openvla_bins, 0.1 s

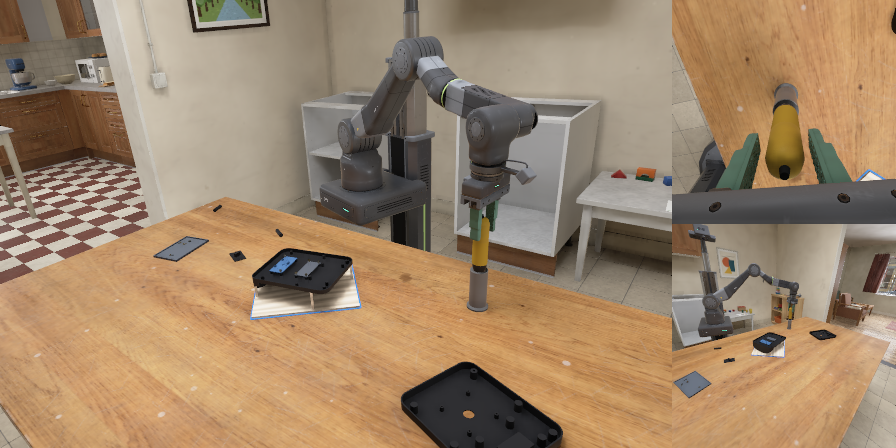R 313 12 1001, 7 90 43, -73 34 -59, 46. Base. Camera 630, -8 -91 -40

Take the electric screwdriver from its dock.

128 133 130 128 128 128 107 128 128 128
